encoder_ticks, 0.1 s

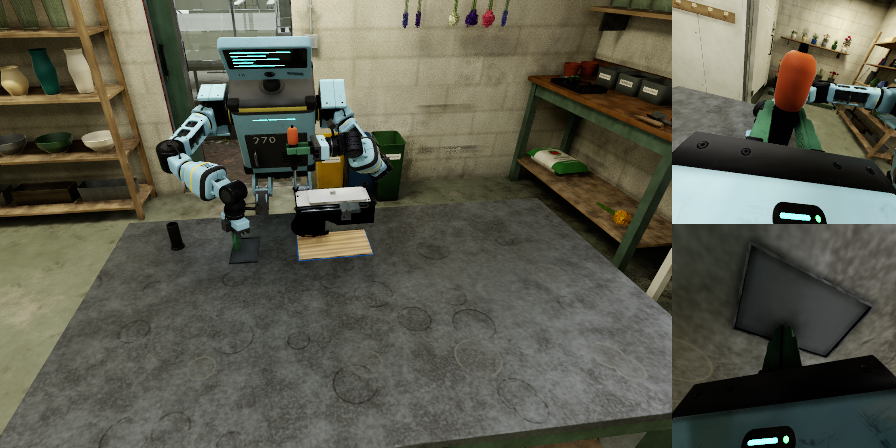R joints 108 25 -93 78 -104 82 -71, 588 -150 776, 5 -7 -100, 81 59 0, 2. L joints 77 31 -27 104 -67 56 -42, 531 61 1108, 9 -100 1, -100 -9 -1, 29. Torso joints 373. Base. Camera 1752 76 1593, -84 9 -54, 11 99 0
3274,2328,995,2936,867,2984,1240,2,2925,2395,1744,3230,1291,2685,1574,29,373,0,0,2048

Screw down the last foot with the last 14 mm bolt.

3274,2327,995,2934,867,2984,1239,0,2923,2395,1742,3228,1290,2688,1572,1,373,0,0,2048
